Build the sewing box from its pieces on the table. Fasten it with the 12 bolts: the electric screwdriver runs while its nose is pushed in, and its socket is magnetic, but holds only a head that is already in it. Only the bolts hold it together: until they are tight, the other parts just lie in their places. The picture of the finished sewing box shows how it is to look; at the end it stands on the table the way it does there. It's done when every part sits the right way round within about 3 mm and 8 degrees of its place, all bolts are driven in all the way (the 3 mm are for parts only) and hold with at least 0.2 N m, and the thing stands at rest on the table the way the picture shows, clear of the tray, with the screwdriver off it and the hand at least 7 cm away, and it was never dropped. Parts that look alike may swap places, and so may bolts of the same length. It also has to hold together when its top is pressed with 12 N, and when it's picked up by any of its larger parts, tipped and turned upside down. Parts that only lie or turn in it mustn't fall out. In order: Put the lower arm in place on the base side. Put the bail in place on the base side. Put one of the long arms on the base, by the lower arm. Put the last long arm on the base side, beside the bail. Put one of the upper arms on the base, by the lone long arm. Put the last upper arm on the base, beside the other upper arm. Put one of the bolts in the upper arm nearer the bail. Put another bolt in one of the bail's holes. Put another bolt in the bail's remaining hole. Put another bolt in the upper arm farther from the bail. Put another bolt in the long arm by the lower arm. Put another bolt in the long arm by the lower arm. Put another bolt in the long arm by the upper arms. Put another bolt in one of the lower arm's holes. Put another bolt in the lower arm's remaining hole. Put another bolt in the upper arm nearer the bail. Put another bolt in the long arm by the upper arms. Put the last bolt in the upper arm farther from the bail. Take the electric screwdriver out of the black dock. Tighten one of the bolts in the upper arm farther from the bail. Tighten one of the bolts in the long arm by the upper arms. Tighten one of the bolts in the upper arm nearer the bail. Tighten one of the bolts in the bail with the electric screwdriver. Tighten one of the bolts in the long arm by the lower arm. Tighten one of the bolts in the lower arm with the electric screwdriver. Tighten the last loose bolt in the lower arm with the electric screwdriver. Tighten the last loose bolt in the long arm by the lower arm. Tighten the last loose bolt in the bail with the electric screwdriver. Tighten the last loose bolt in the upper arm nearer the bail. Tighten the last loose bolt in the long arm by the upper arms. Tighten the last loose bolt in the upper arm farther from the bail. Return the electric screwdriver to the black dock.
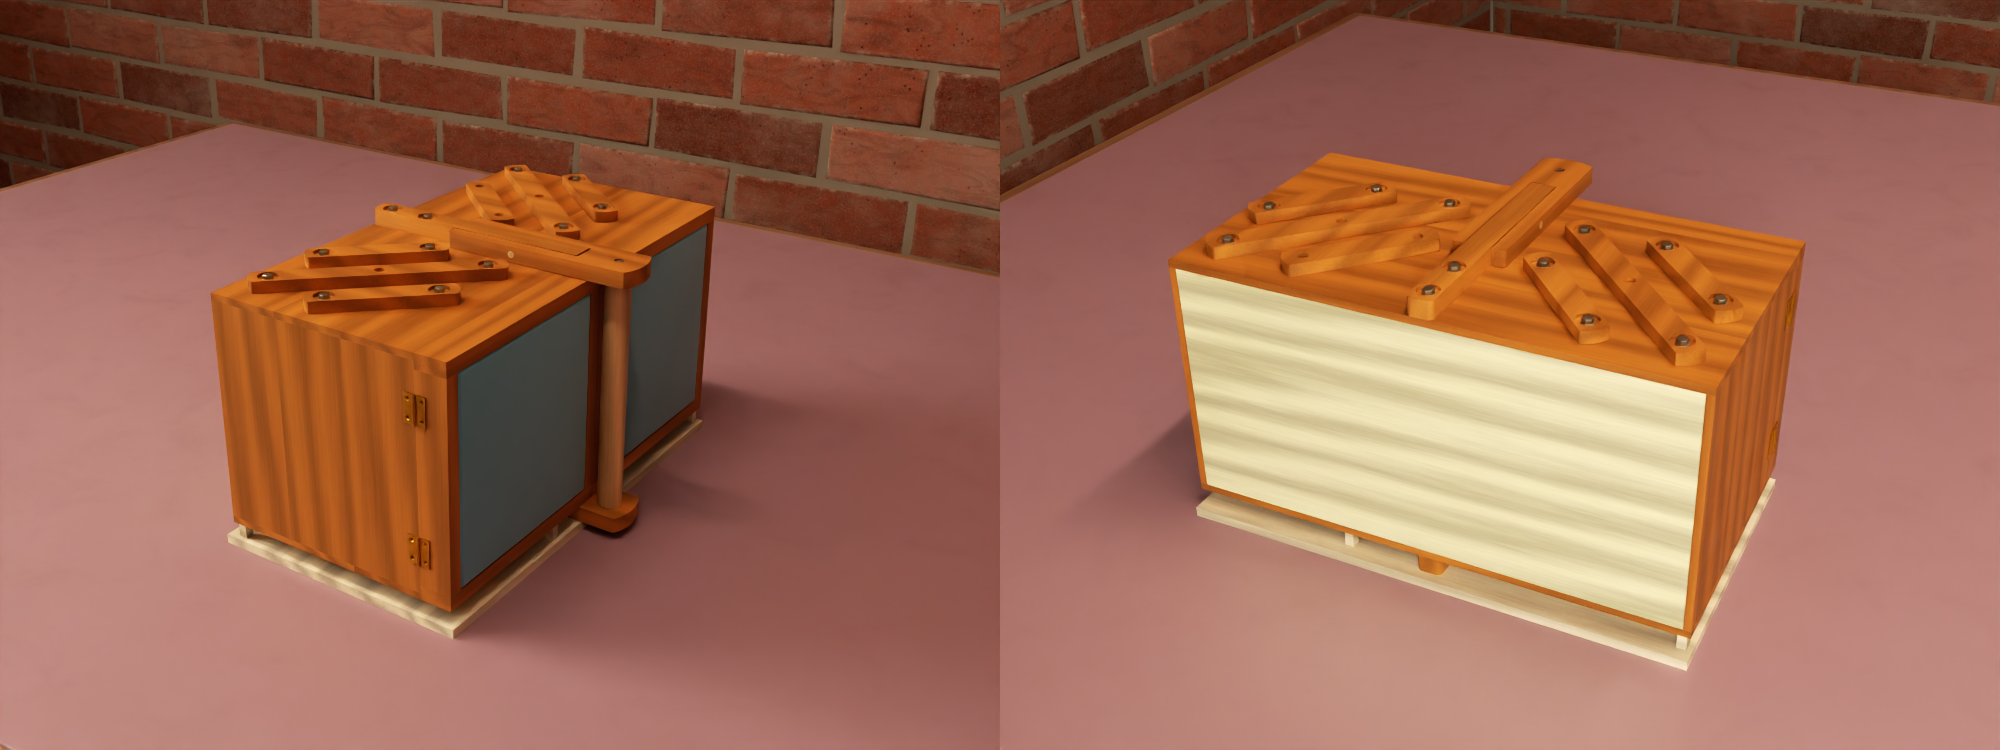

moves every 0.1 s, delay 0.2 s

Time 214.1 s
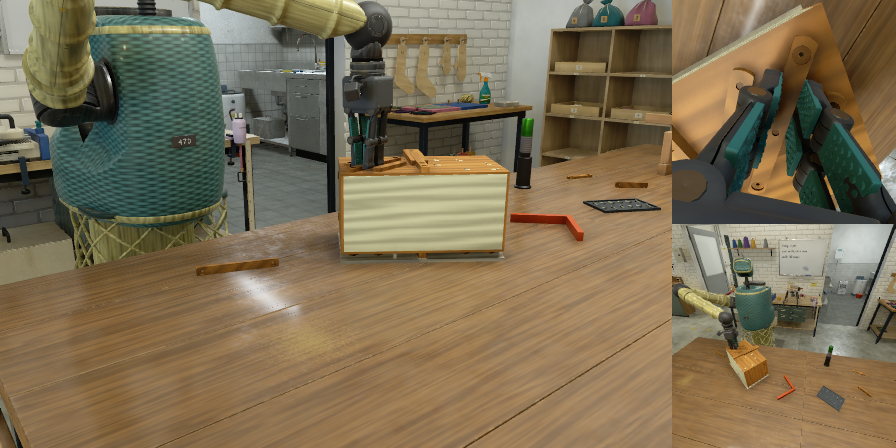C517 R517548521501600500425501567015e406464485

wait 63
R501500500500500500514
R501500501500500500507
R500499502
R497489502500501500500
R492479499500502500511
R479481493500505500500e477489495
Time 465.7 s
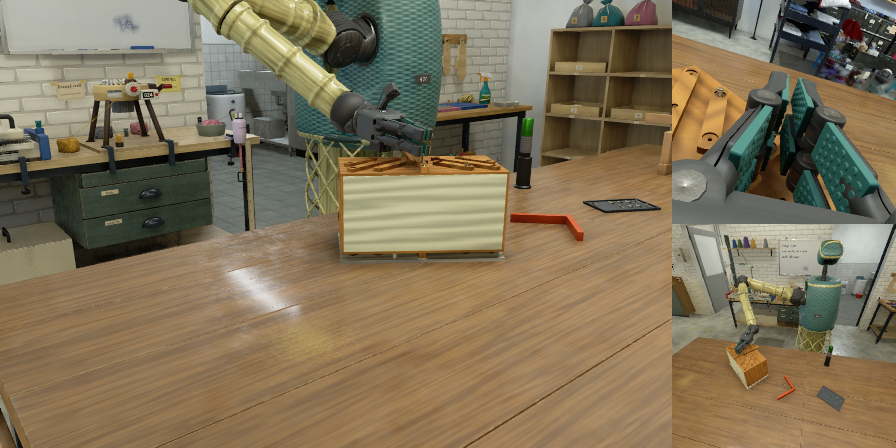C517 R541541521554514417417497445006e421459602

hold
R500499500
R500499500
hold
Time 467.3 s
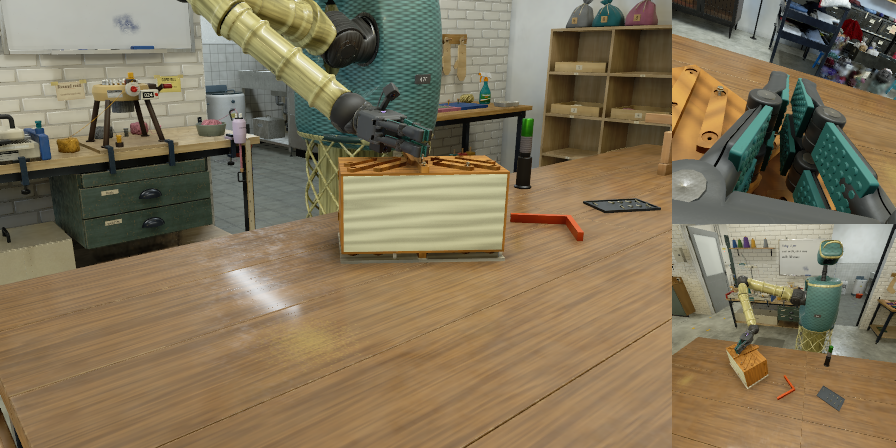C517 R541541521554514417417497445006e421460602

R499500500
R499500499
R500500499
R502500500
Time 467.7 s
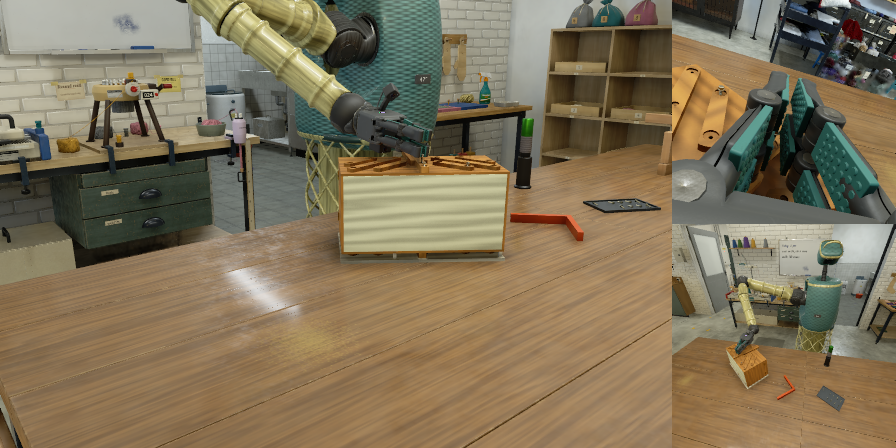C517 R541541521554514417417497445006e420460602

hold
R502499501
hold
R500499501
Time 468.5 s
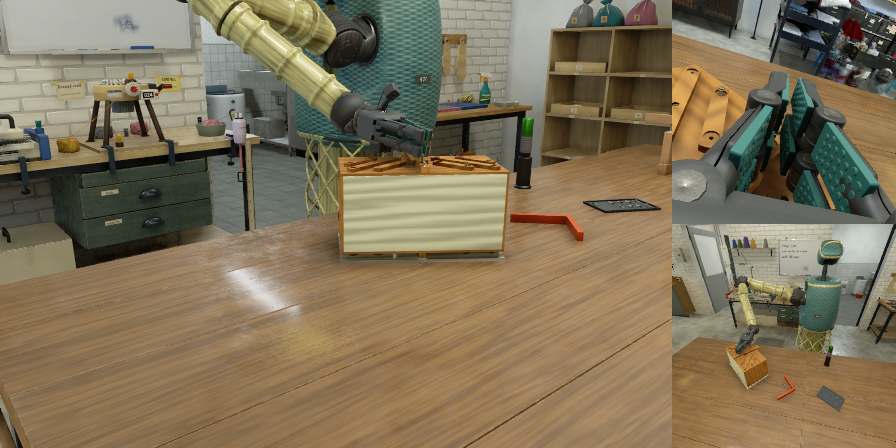C517 R541541521554514417417497445006e421460602

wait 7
R500500501
hold
R500501500
R501503500
R501505501
R501505501
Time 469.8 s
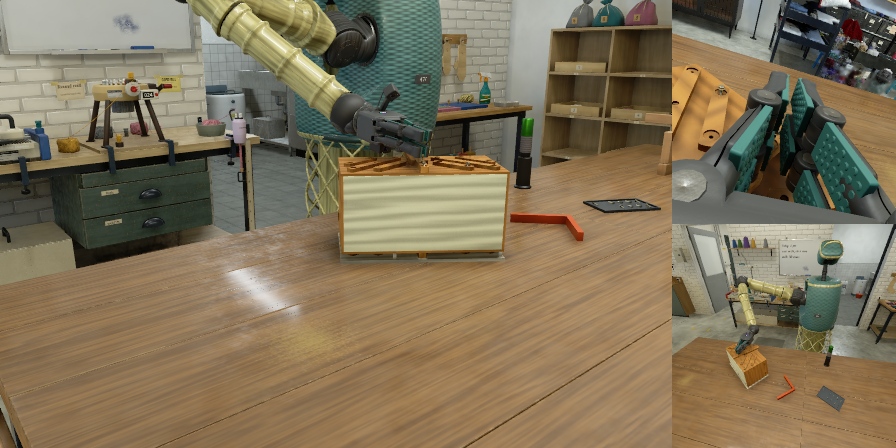C517 R541542521554514417417497445006e420460602

R500502501
hold
hold
hold
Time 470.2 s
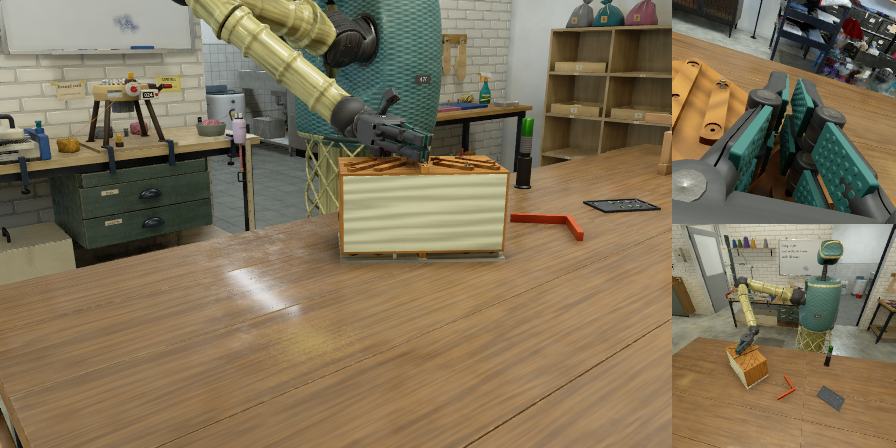C517 R541544521554514417417497445006e421461601

hold
hold
hold
hold
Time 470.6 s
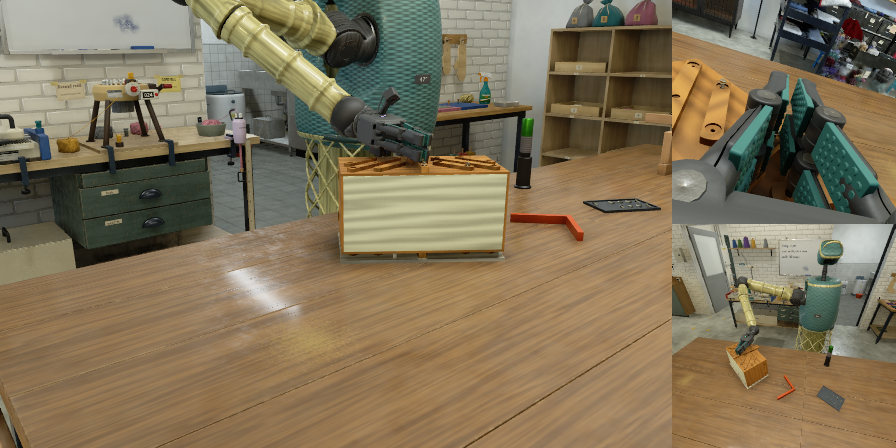C517 R541543521554514417417497445006e421461601

hold
hold
hold
hold
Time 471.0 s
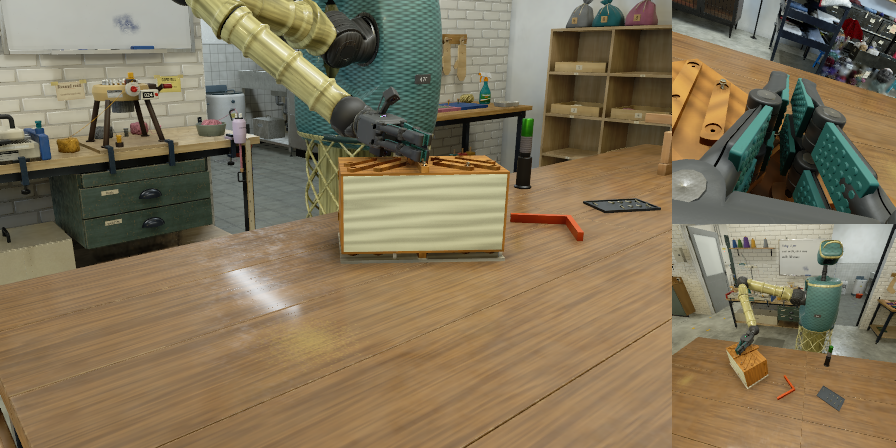C517 R541543521554514417417497445006e421461601

hold
hold
hold
hold
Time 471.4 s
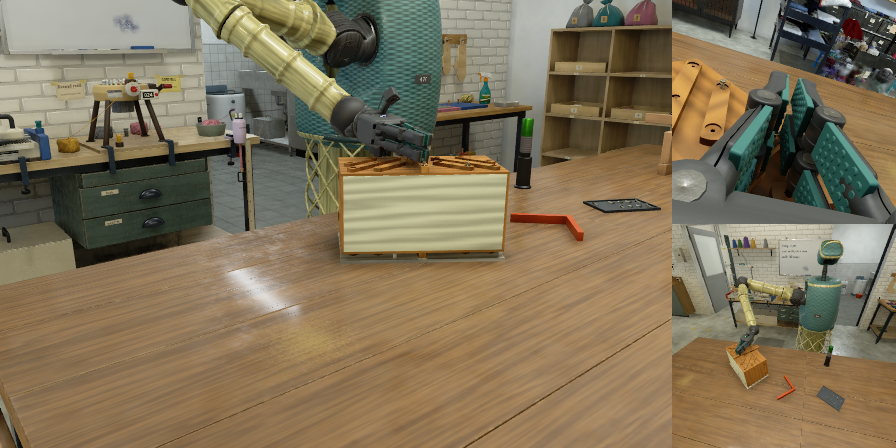C517 R541543521554514417417497445006e421461601

hold
hold
hold
hold
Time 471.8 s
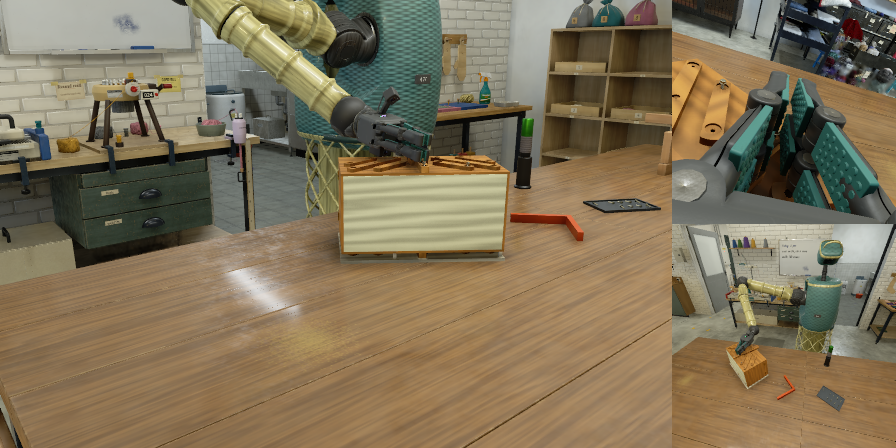C517 R541543521554514417417497445006e421461601

hold
hold
hold
hold
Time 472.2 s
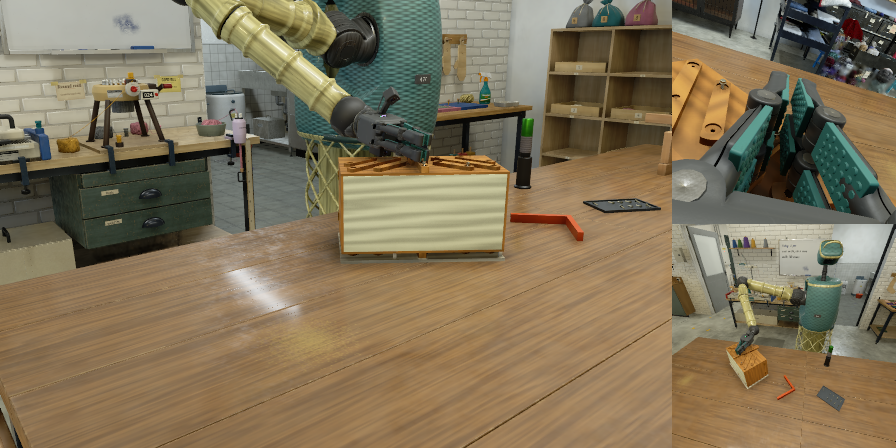C517 R541543521554514417417497445006e421461601

hold
hold
hold
hold
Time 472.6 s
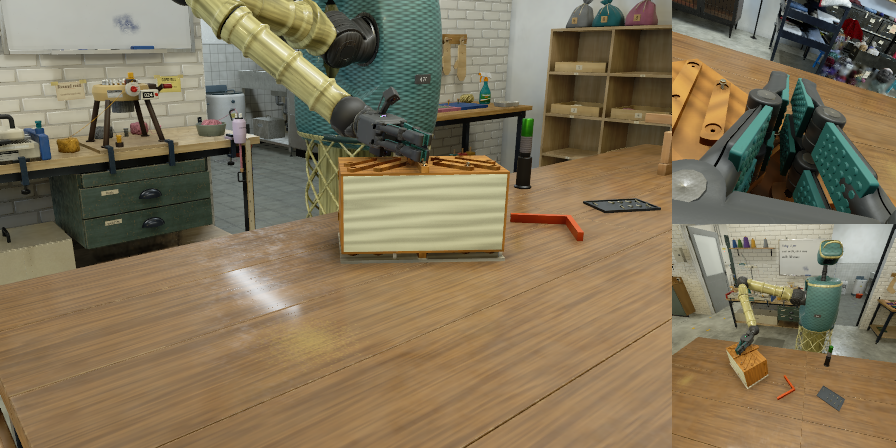C517 R541543521554514417417497445006e421461601

hold
hold
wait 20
R501499501500500500507
R500499500
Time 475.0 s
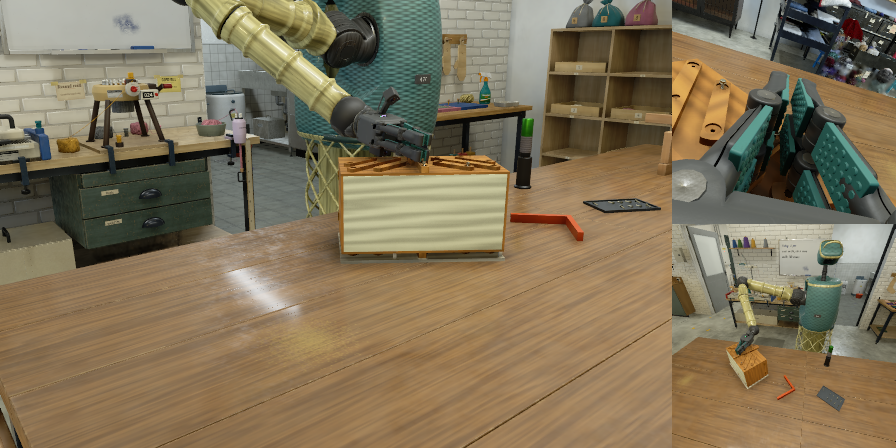C517 R541543521554514417417497445006e421461601

R500498500
R501489501501499500500
R503478503501498501500
R513480509503493503500e503475507
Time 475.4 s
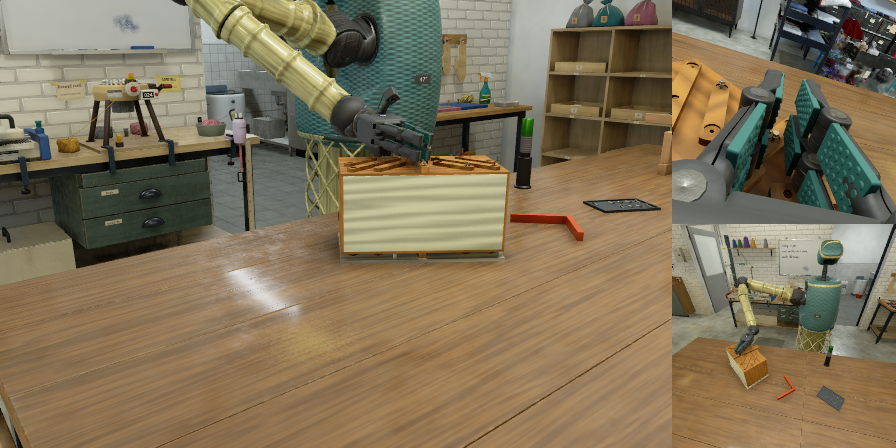C517 R541543521554514417417497445013e420461601

R525489516506486506503
R534497521509481508500
R537500524510477510500
R539500526509476511500e513483497
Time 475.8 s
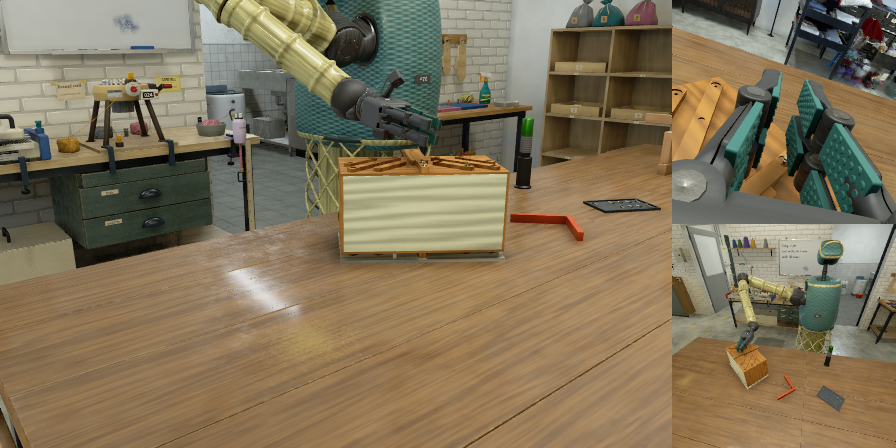C517 R547536524562521424423496436017e421452604

R541499525508476512503
R542499524507475513500
R540500524507475514500
R539502525506476514500
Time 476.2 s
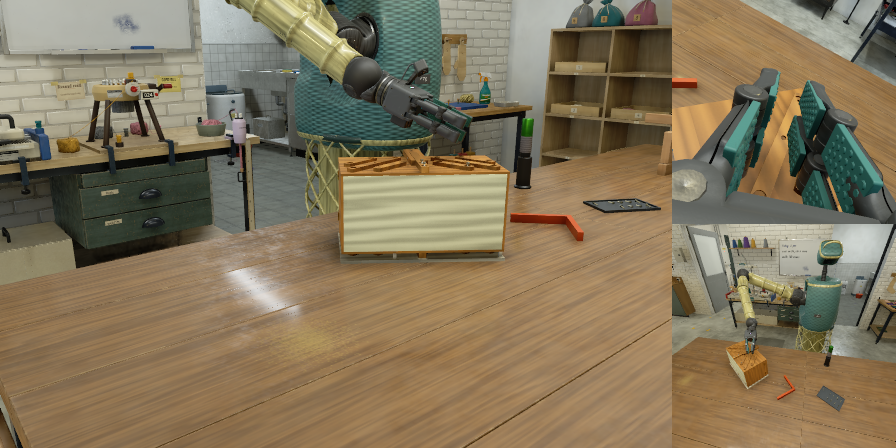C517 R563536535578540452449496414020e427445603

R540504526505476514500
R540506527504475514500e531508476
R539507527503475514505
R538509527502476513500e546499476
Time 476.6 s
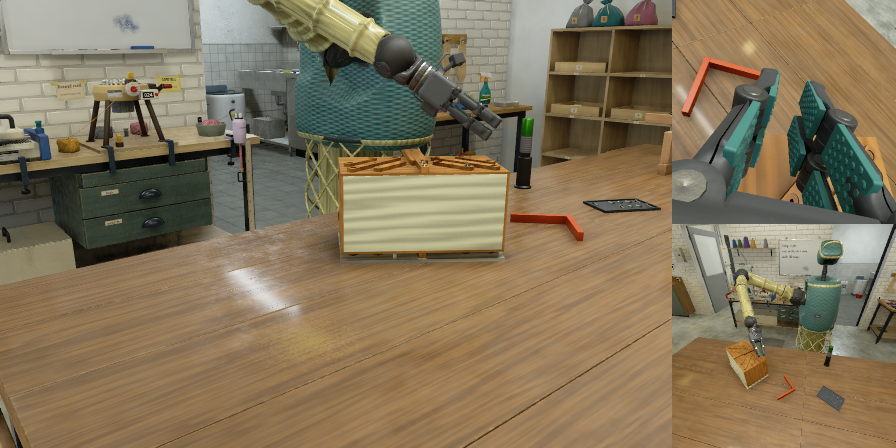C517 R580537545579559484483497402019e437445595

R540509527501477513497e552496477
R536509525500480511500
R530507521499484509500
R521506515499488506500
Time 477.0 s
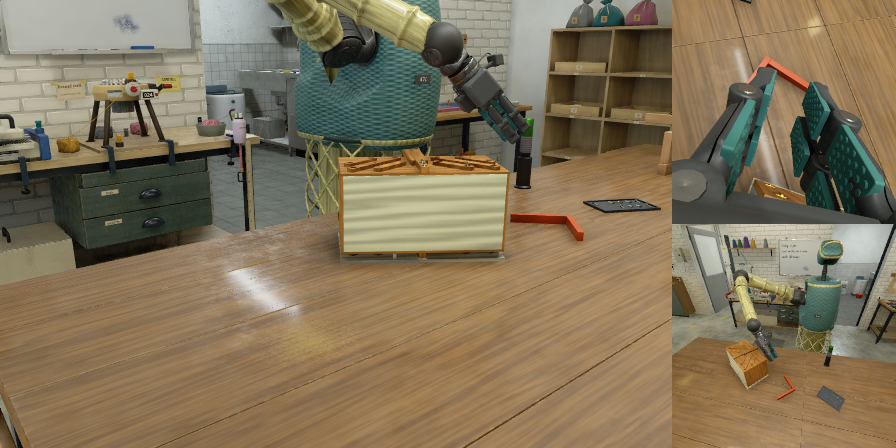C517 R596541556566574512518500402023e457444585

R514504509499492504500
R513505510499492504500e522500494
R518506513499490506500
R525508519498485508500
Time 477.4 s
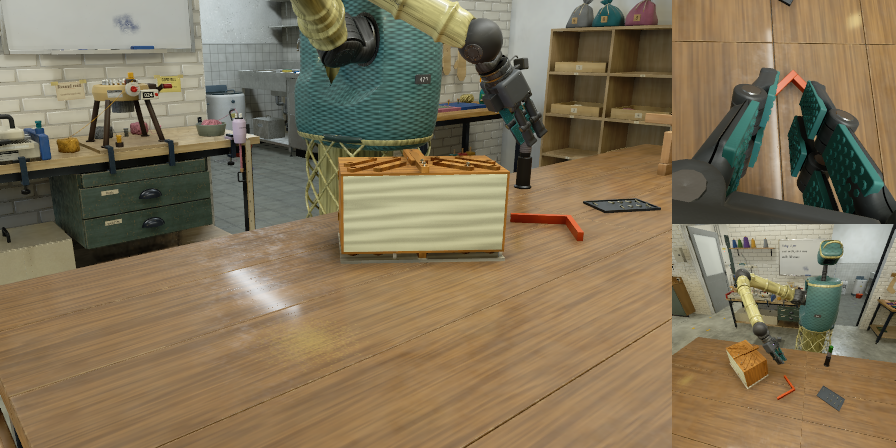C517 R606544563555581523536501407021e472441581

R532509524497481509500e555494494
R535512527495479510500
R536515530494477511500e569496499
R536518532494477510500
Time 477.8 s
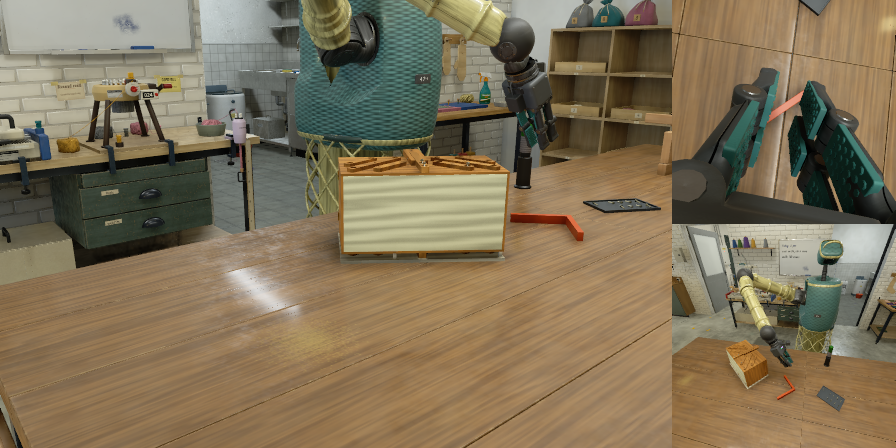C517 R616547571540586530555504417021e490440578

R536520532494477509500
R535521531493477509500e570502510
R534523531492476508500
R534524530492476506500
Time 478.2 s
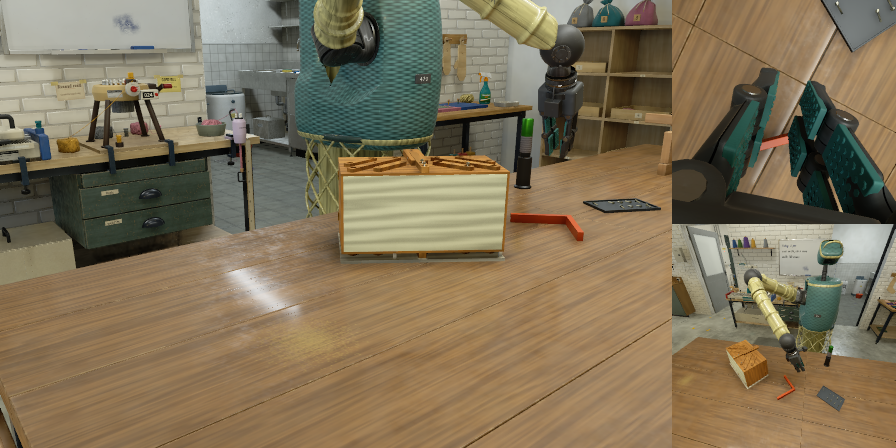C517 R631554584516593532579508439021e520438579

R534524528492477505500e562508518
R533525527491477505500
R532527527491477504500e557512522
R531527527491477502500
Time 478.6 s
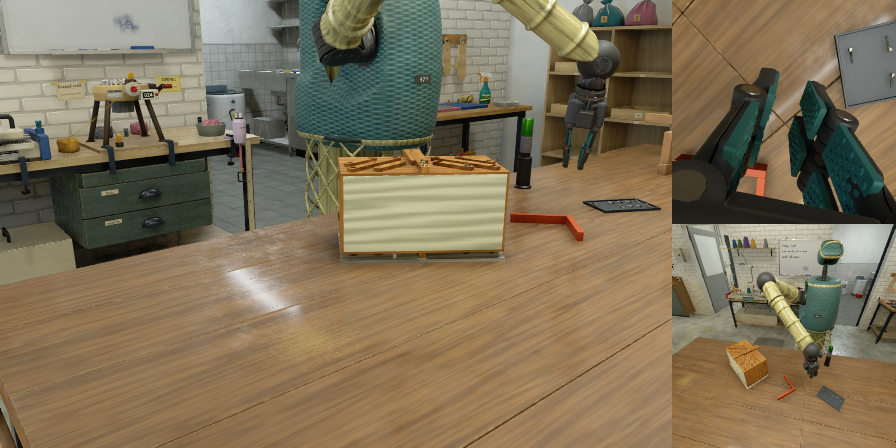C517 R646565596496597523595512470021e549441586

R529527526492478501500e548513524
R524525521493481501500
R519523516494485500500e531512516
R511520509496492499500
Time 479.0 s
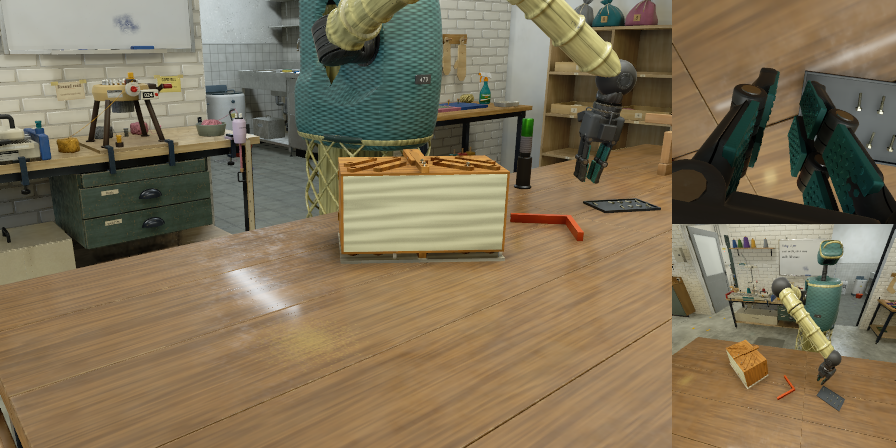C517 R659576607486599508599514501021e572447596

R504517504498497499500
R500511501
R499506501
R499503500
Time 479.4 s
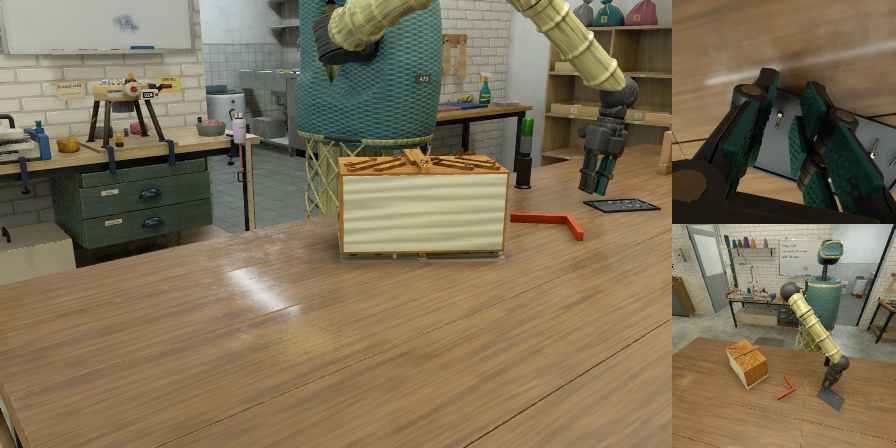C517 R665585612485599500598515515021e582451601

hold
hold
hold
hold
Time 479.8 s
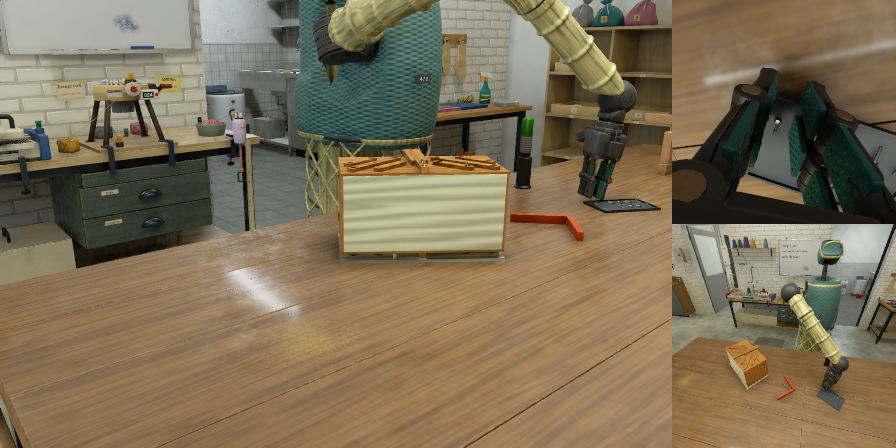C517 R664587612485599500598515515021e582452601

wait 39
R500500500500500500491
R499502500500499500500
R499504500
R499505501500498500500
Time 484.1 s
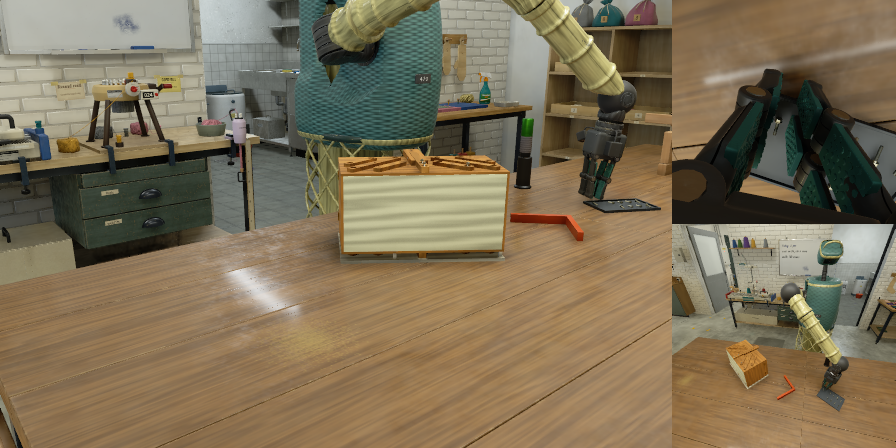C517 R664587612485599500598515515010e582452601

R500505501
R500504500
R500503500
R500503500e498505497
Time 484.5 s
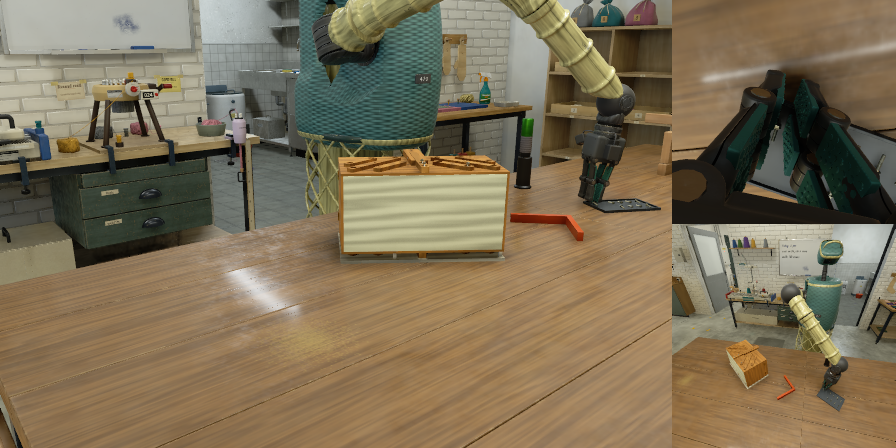C517 R664590612485599499597515517012e583453601

R500502500
hold
hold
hold
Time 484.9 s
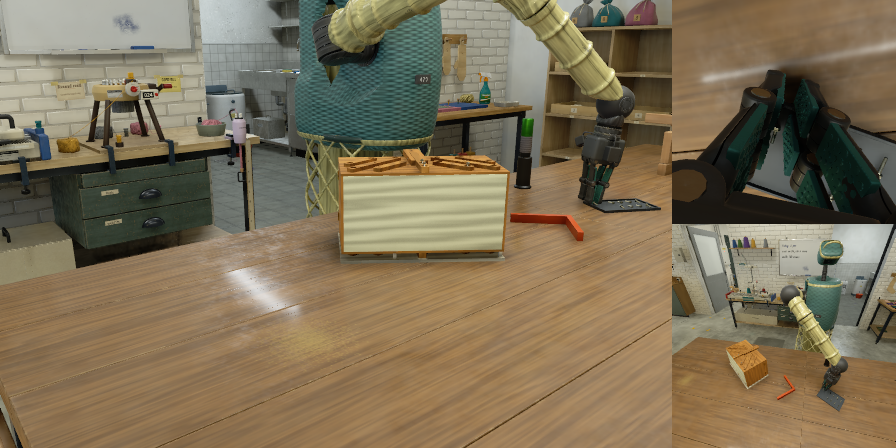C517 R664590612485599499597515517011e582455600

hold
R500501500501500500495
hold
hold
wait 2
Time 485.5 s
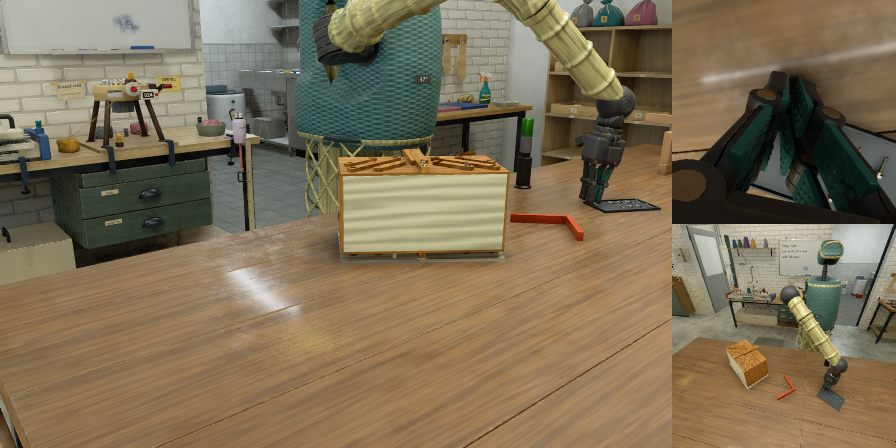C517 R664590612485599500597515517006e582455600

R503500501500500500500
R506498502500500500496
R507498502500500500497
R506499502500500500506
R503501501
R502501500500500500507
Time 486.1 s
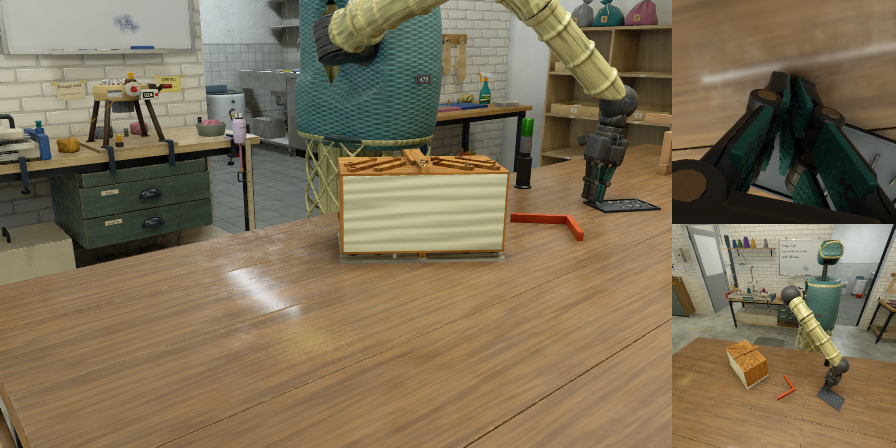C517 R666590613485599499597515517001e583455601

R500497500
R499496500
R500497499
R500499500
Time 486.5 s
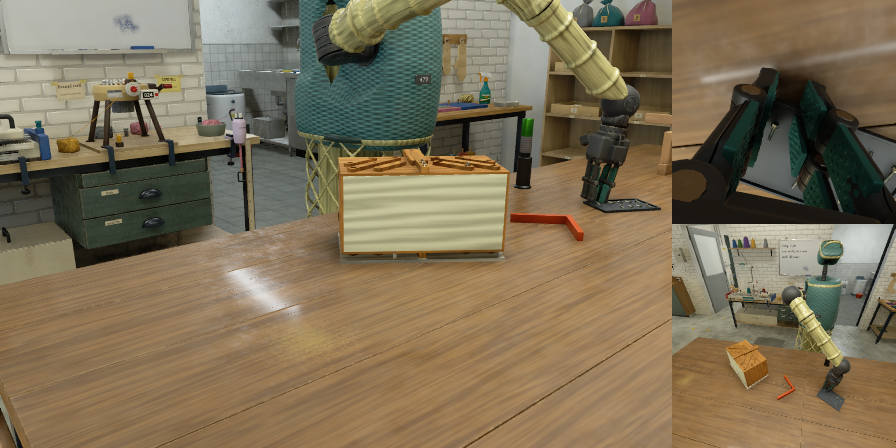C517 R667590613485599499597515517021e584455601

hold
hold
R500499500
hold
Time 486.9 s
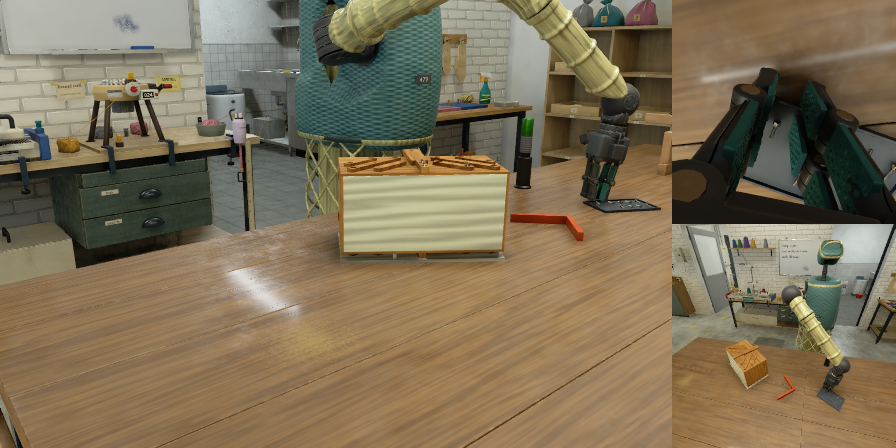C517 R667589613485599499597515517021e584455601

hold
hold
R500500500
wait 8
R500500500500501499494
R500501501501503494500
R499503501501505490496
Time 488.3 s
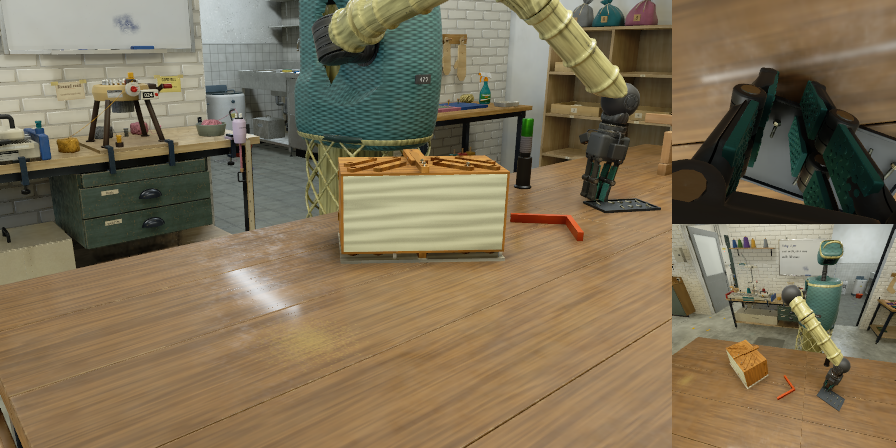C517 R667589613485599499597515517021e584455601

R498503500501505490500
R499503501501504493500
R500504500501502496500
R500504500501501498500
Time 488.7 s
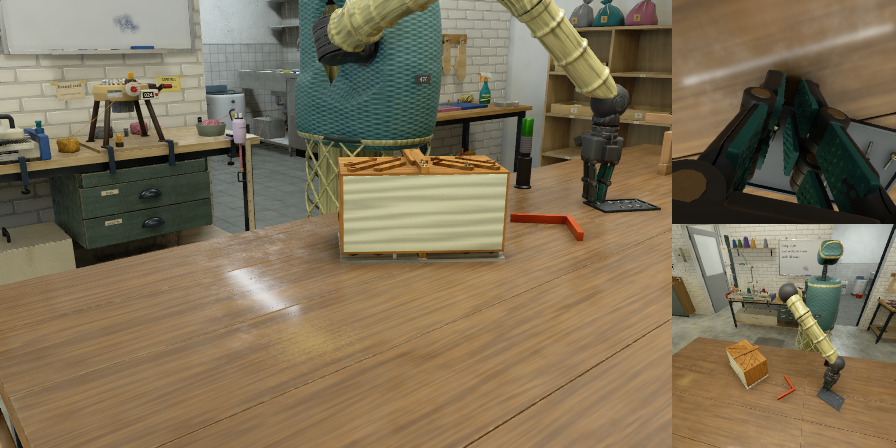C517 R666590613497600501599503511011e580452599

R499503500
hold
hold
R500500500
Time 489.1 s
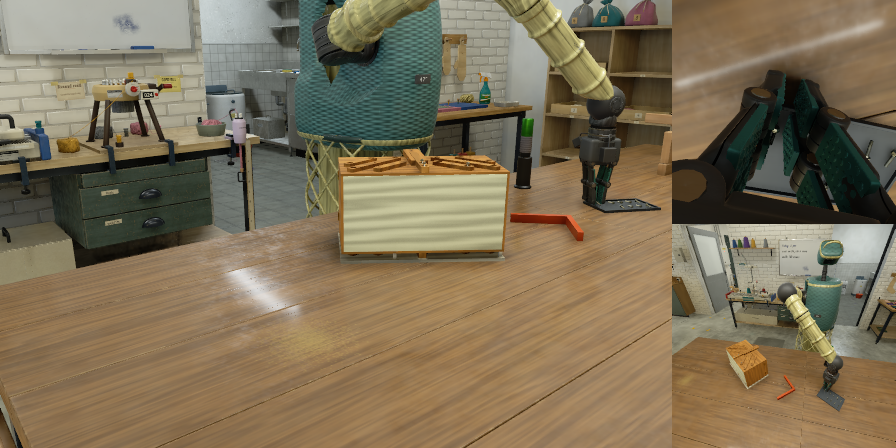C517 R666591613500600502600500509011e578452598

hold
hold
hold
hold
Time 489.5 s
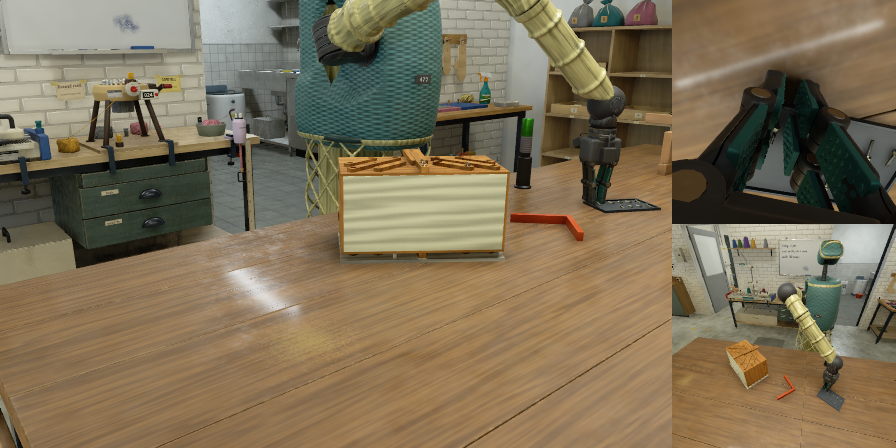C517 R666591613500600502600500509011e578452598

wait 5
R500500501500500500494
R500500501500500500494
R500500500500500500495
hold
hold
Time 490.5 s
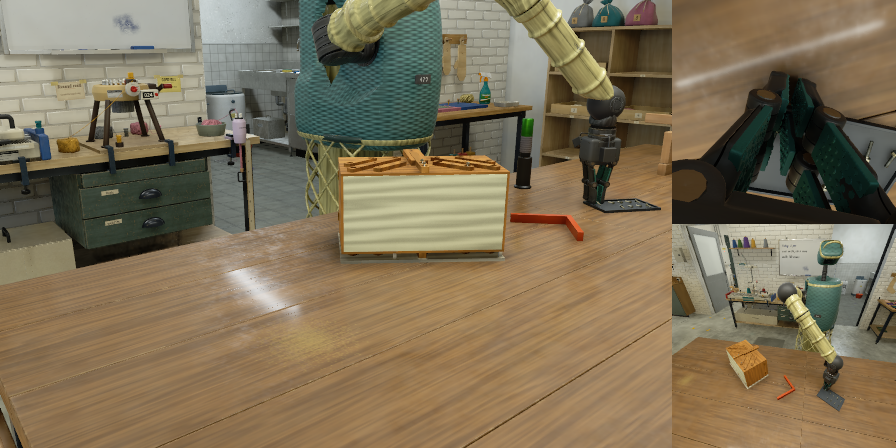C517 R666591613500600502600500509006e579452598

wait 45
R499497500
R498486500501500500500
R494476496503501500500
R485475487506503501500e470495481
R477479477510504501500
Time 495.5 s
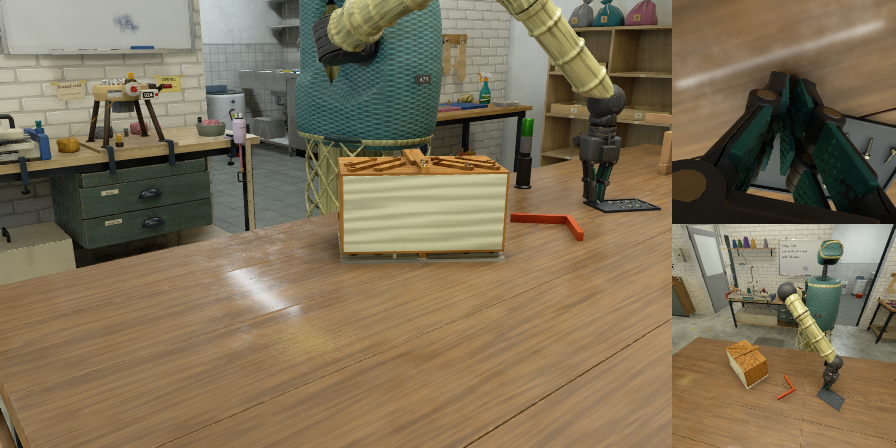C517 R666589613500600503600500509006e577451598

R472482471514505501500
R469482469516506500500e445517465
R467480467516506500500
R466479465516506500500e443519472
